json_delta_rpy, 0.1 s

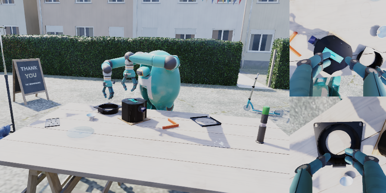R 457 -73 128, 0 2 -100, -31 95 2, 35, tips 0 -27 145, 12 26 147, -12 26 147. L 414 204 249, 0 0 -100, 58 -81 0, 35, tips 0 27 145, 12 -25 147, -12 -26 147. Base. Camera 1176 1453 587, -57 -78 -26, -81 58 3

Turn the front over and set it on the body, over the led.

{"right": {"position": {"x": 6.1, "y": -18.8, "z": -9.7}, "rotation": {"roll": -0.5, "pitch": 0.1, "yaw": -0.5}}, "left": {"position": {"x": 1.5, "y": -22.6, "z": -6.5}, "rotation": {"roll": -0.1, "pitch": 0.0, "yaw": -2.2}, "grip": 0.29}}
